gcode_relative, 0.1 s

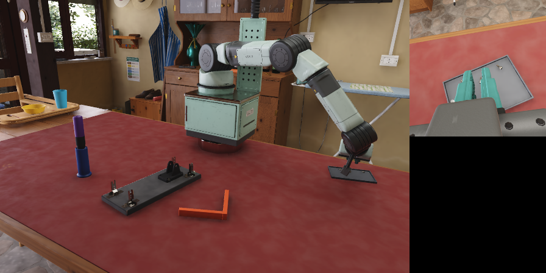R -2 536 826, -79 -4 -61, -4 100 -1, 14. Camera 1125 572 1240, -82 -47 -33, -51 86 2

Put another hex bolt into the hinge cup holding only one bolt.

G91 G1 X-1.2 Y-0.2 Z-2.7
